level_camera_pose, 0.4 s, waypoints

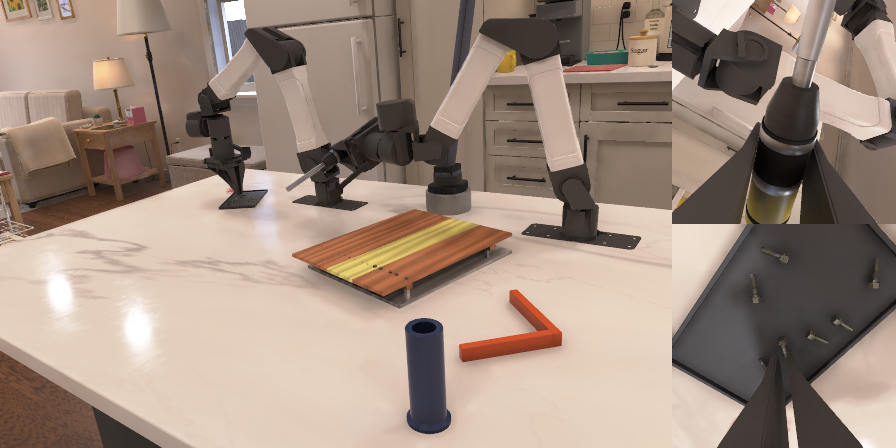R -300 387 1485, 0 100 0, -71 0 -70, 7. L -21 256 1218, -48 4 88, -35 -93 -14, 32. Camera 411, -3 32 95, 100 10 0
R425597621500600500429500430007 L495564554452504588465407486032

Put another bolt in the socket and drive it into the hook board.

R425598621500600500429500430007 L495564554452504588465407485026
